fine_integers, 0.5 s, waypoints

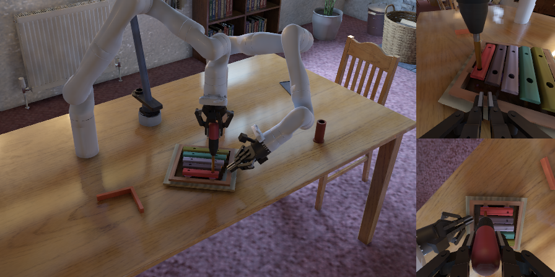R 503 -34 223, 1 -1 -100, -68 -74 0, 35. L 529 44 49, -37 -70 -61, -89 46 0, 7. Camera 1621 -916 1126, -66 51 -55, 60 80 2
50327,-3446,22264,29250,-11374,135,3481,52936,4386,4884,11919,-19619,5838,667

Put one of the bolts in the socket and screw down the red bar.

50340,-3512,21322,29253,-11371,137,0,52931,4426,4732,11942,-19630,5831,836
